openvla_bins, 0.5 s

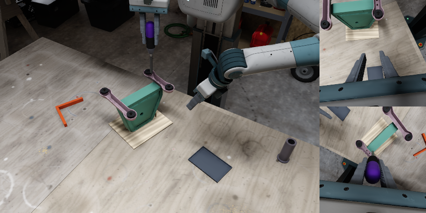R -34 -244 1077, 0 72 69, -98 -13 14, 33. L 126 -14 1051, -32 42 85, 70 -50 51, 40. Base. Camera 976, 0 -72 -70

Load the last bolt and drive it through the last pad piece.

118 121 155 128 128 128 46 156 136 124 83 158 97 80 128 128 128
